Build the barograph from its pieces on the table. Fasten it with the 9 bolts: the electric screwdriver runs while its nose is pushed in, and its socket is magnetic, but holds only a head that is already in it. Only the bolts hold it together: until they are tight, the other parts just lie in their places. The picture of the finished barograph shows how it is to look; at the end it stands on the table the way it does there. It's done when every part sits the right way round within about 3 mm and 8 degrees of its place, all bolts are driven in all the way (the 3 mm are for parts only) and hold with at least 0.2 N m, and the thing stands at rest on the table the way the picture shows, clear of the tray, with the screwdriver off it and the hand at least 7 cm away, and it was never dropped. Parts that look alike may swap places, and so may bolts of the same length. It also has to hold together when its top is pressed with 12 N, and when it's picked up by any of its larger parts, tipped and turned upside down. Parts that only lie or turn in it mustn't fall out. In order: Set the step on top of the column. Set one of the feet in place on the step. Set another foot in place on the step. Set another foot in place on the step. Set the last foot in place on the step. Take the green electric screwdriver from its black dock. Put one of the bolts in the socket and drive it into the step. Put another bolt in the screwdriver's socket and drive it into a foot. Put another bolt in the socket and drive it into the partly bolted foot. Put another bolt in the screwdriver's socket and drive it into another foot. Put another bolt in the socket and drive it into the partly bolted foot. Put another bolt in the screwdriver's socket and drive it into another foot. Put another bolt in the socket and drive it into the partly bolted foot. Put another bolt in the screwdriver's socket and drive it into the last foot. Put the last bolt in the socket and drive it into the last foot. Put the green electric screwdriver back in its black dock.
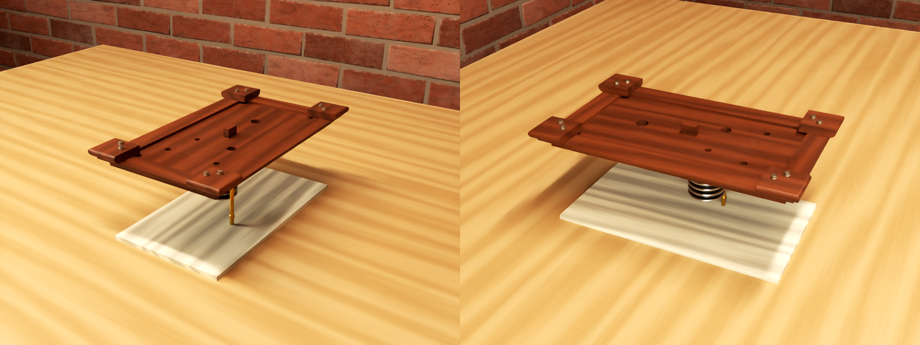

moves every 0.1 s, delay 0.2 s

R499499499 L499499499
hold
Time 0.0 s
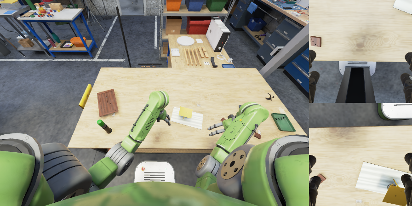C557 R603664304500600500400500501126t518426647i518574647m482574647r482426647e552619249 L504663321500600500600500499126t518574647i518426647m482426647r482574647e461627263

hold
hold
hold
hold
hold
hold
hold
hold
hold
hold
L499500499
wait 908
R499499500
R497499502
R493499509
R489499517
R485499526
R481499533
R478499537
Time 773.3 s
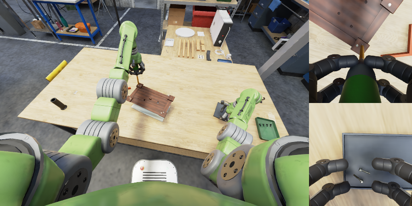C557 R627682341492600504547500588030t518477630i518523631m482523631r482477631e580612280 L468623392504600500400504492007t519512629i518489630m482492629r482510629e458581317

Li499524479m498517488r499476478
L500499497i499524479m498517488r499476478
L501499498i499524479m498517488r499476478
L501499499i499523479m498517488r499476478
L500499500i499523479m498517488r499476478
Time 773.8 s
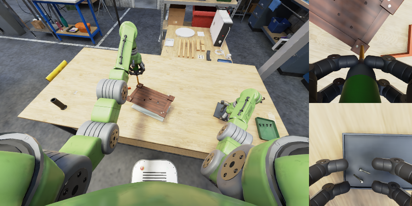C557 R627682341492600504547500588030t518477630i518523631m482523631r482477631e581612280 L469623391504600500400504492007t519512629i518489630m482492629r482510629e458581316

L499499500i499523479m498517488r499476478
L498499500i499523479m498517488r499476478
L497500500i499523479m498517488r499476478
L497499499i499524479m498517488r499476478
L498498497i499524479m498517488r499476478
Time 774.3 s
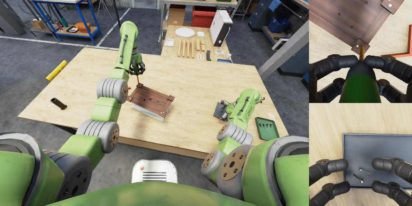C557 R627682341492600504547500588030t518477630i518523631m482523631r482477631e580612280 L468624392503600500400503492007t519512629i518489630m482492629r482510629e458581317

L498498496i499524479m498517488r499476478
L499498496i499524479m498517488r499476478
L500498497i499524478m498517488r499476478
Li499524478m498517488r499476478
L501499498i499524478m498517488r499476478
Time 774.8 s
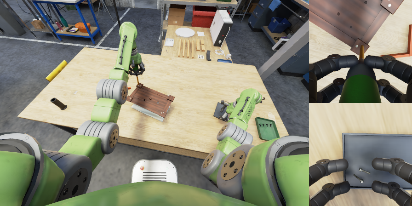C557 R627682341492600504547500588030t518477630i518523631m482523631r482477631e580612280 L468624391504600501400504492007t519512629i518489630m482492629r482510629e458582316

L500499499i499523478m498517488r499476478
Li499523478m498517488r499476478
L499498499i499524478m498517488r499476478
L499499498i499524478m498517488r499476478
L498500498i499523478m498517488r499476478
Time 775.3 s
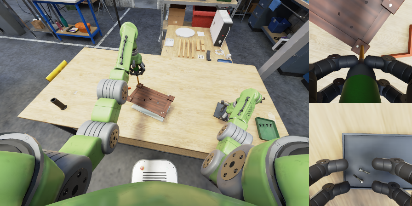C557 R627682341492600504547500588030t518477630i518523631m482523631r482477631e580612280 L469624392503600500400503492007t519512629i518489630m482492629r482510629e458581317

L498502498i499523478m498517488r499476478
L499502498i499524478m498517488r499476478
L499501498i499524478m498517488r499476478
Li499524478m498517488r499476478
L498499498i499523478m498517488r499476478
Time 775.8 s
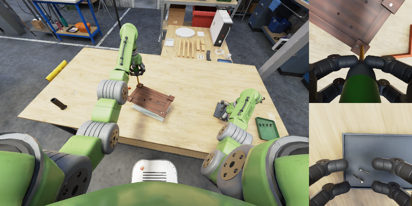C557 R627682341492600504547500588030t518477630i518523631m482523631r482477631e580612280 L469626392504600500400504492007t519512629i518489630m482492629r482510629e458583316

Li499524478m498517488r499476478
L499498497i499524478m498517488r499476478
Li499524478m498517488r499476478
L500499498i499524478m498517488r499476478
L500499499i499524478m498517488r499476478
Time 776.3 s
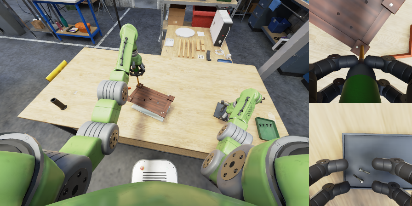C557 R627682341492600504547500588030t518477630i518523631m482523631r482477631e580612280 L468626391504600501400504492007t519512629i518489630m482492629r482510629e458583316

L499499499i499523478m498517488r499476478
Li499523478m498517488r499476478
L499500498i499523478m498517488r499476478
Li499523478m498517488r499476478
Li499523478m498517488r499476478
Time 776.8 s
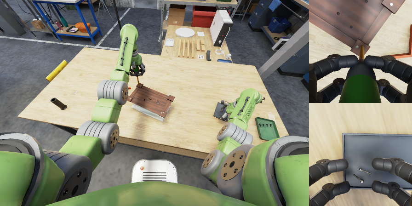C557 R627682341492600504547500588030t518477630i518523631m482523631r482477631e580612280 L469626392503600501400503492007t519512629i518489630m482492629r482510629e458583317

Li499523478m498517488r499476478
Li499523478m498517488r499476478
Li498523478m498517488r499476478
Li498523478m498517488r499476478
L499501498i498523478m498517488r499476478
L499502498i498523478m498517488r499476478
L499503498i498523478m498517488r499476478
L499504498i498523478m498517488r499476478
Li498523479m498517489r499476479
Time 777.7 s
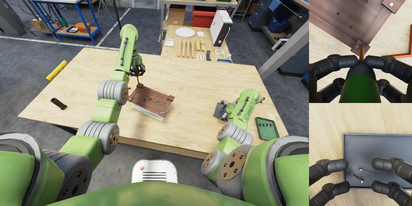C557 R627682341492600504547500588030t518477630i518523631m482523631r482477631e580612281 L469626392503600501400503492007t519512629i518489630m482492629r482510629e458583317

Li498523479m498517489r499476479
L499504499i498523479m498517489r499476479
Li498523479m498517489r499476479
L499503498i498523479m498517488r499476479
L499504498i498523479m498517488r498476479
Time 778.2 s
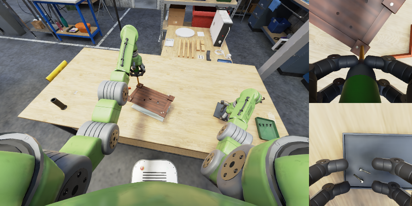C557 R627682341492600504547500588030t518477630i518523631m482523631r482477631e580612281 L469627392503600501400503492007t519512629i518489630m482492629r482510629e458583317

Li498523479m498517488r498476479
Li498523479m498517489r498476479
Li498523479m498517488r498476479
Li498523479m498517488r498476479
Li498523479m498517488r498476479e500487497
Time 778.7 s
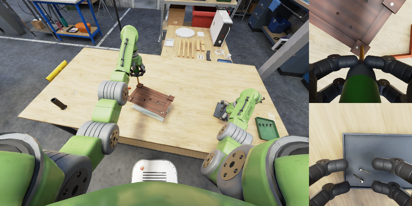C557 R627682341492600504547500588030t518477630i518523631m482523631r482477631e580612281 L469627392503600501400503492007t519512629i518489630m482493629r482510629e458584317

Li498523479m498517488r498476479
R499499499t500502500i500499499m500499499r500501499 Lt500489492i498523479m498517488r498476479
R498503497501499501500t500501500i500499500m500499500r500501500 L499505498i498523479m498517488r498476479
R498504497502498502500t500502500i500498500m500498500r500502500 Li498523479m498517489r498476479
R498507496502497503500i500497499m500497499r500503499 Li498524479m498517489r498476479
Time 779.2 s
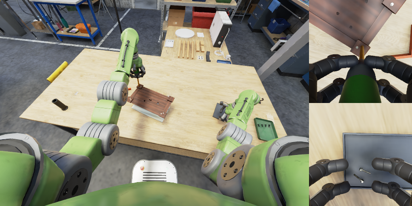C557 R627685341492600504547500588028t518478630i518522630m482523630r482478630e581613281 L469630392503600501400503492006t519511629i518489630m482493629r482511629e458583316

R498508497501497503500t500504499i500494498m500494498r500506498 L499504498t499490494i498524479m498517489r498476479
R499507498501498502500t500505498i500493497m500493497r500507497 Li498524479m498517489r498476479
R499504499m500494498r500506498 Li498524479m498517488r498476479
Rt500497501i500504502m500503502r500496502 Lt500489493i498523479m498517489r498476479
Rt500496502r500493504 Li498523479m498517489r498476479
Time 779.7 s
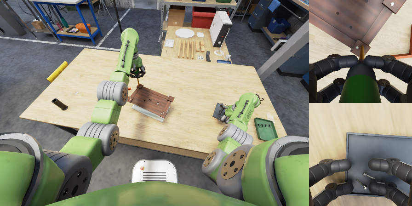C557 R627689340487599506543500590017t518483629i518516628m482516628r482484628e582614280 L469630392503600501400503492006t519512629i518489630m482493629r482510629e458583316

Rt500501501i500499502m500499502r500499503 L499504498i498524479m498517489r498476479
Rt500506501i500496501m500496501r500502503 Li498524479m498517489r499476479
Rt500506500m500495500r500503502 L499504498i498524479m498517489r499476479
Rt500505500i500495500m500495500r500503501 Li498524479m498517489r499476479
Rt500503500i500495500m500495500r500504501 Li499524479m498517489r499476479
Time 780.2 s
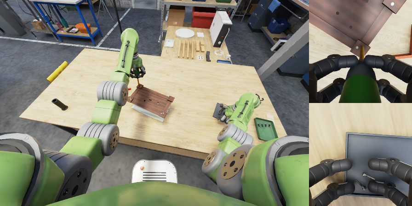C557 R627689340488599506543500590014t518485631i518515631m482515631r482486630e582614280 L469630392503600501400504492006t520511629i518489630m482493629r482511629e458583316

Rt500503500i500495500m500495500r500504501 Li499524479m498517489r499476479
Rt500503500i500495500m500495500r500503501 Li499524479m498517489r499476479
R499501499t500504500i500495500m500495500r500504501 Li499524479m498517489r499476479
Rt500504500i500495500m500495500r500498501 Li499524479m498517489r499476479
Rt500504500i500496500m500496500 Li499524479m498517489r499476479
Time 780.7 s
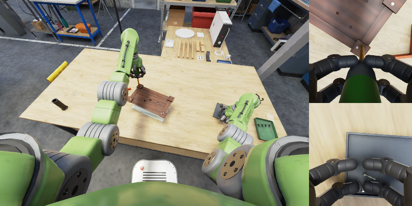C557 R627689340488599506543500590003t518490631i518509631m482509631r482491629e582614280 L469630392503600501400503492006t520511629i518489630m482493629r482511629e458583316

Rt500502500i500499500m500499500r500499501 Lt499490494i499524479m498517489r499476479
Rt500501499i500497498m500497498r500503500 Li499524479m498517489r499476479
Rt500502497i500494496m500495496r500507498 Lt499490493i499524478m498517488r499476478
Rt500503497i500493495m500494496r500507497 Li499524478m498517488r499476479
Rm500493496 Li499524479m498517489r499476479
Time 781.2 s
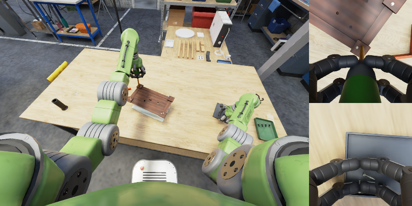C557 R627689340488599506543500590000t518493631i518506631m482506631r482492630e582614280 L469630392503600501400503492006t519511629i518489630m482493629r482510629e458583316

L499504499i499524479m498517489r499476479
Li499524479m498517489r499476479
Li499524479m498517489r499476479
Li499524479m498517489r499476479
L499504498i499524479m498517489r499476479
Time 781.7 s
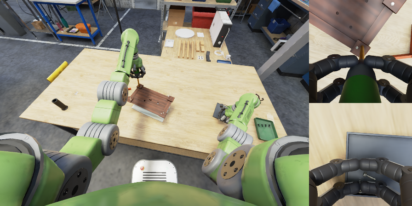C557 R627689340488599506543500590000t518493630i518505629m482506631r482492630e582614280 L469630392503600501400504492006t519512629i518489630m482493629r482510629e458583316

Li499524479m498517489r499476479
Li499524479m498517489r499476479
Li499524479m498517489r499476479
L499504498i499524479m498517489r499476479
Li499524479m498517489r499476479
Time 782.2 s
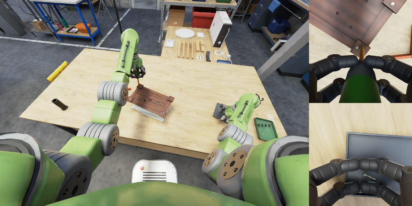C557 R627689340488599506543500590000t518493630i518505629m482506631r482492630e582614280 L469631392504600501400504492006t519512629i518489630m482493629r482510629e458583316

Li499524479m498517489r499476479
L499504499i499524478m498517488r499476479
Li499524478m498517488r499476479
Li499524479m498517489r499476479
L499504498i499524479m498517489r499476479
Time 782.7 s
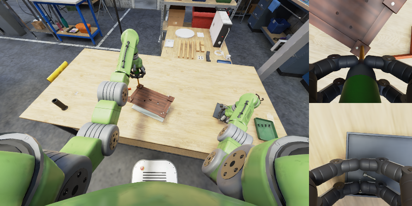C557 R627689340488599506543500590000t518493630i518505629m482506631r482492630e582614280 L469631392503600501400504492006t519512629i518489630m482493629r482510629e458583316

Li499524479m498517489r499476479
Li499524478m498517488r499476479
L499504498i499524478m498517488r499476479
Li499524479m498517489r499476479
L499505498i499524479m498517489r499476479
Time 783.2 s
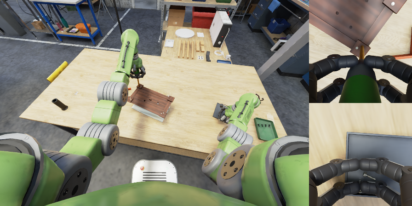C557 R627689340488599506543500590000t518493630i518505629m482506631r482492630e582614280 L469631392504600501400504492006t519512629i518489630m482493629r482510629e458583316

Li499524479m498517489r499476479
Li499524478m498517488r499476479
L499504499i499524478m498517488r499476479
Li499524478m498517488r499476479
Li499524479m498517489r499476479
